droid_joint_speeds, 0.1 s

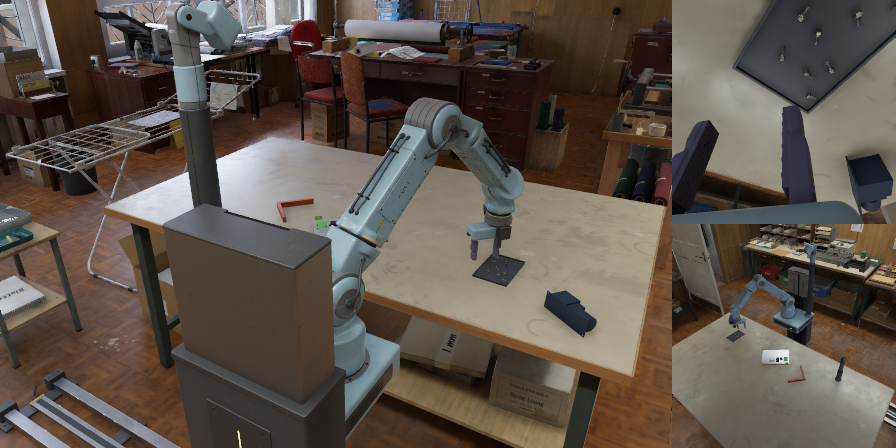R joints 18 40 -3 95 -11 53 98, 572 -186 838, 0 0 -100, 72 -70 -1, 52. Torso joints 431. Base. Camera -696 -512 1543, 75 49 -44, 54 -84 -2

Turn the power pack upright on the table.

[0.47, 0.05, 0.14, -0.16, -0.15, 0.12, -0.44, 0.25, 0.001, 0.000, 0.000, 0.00]
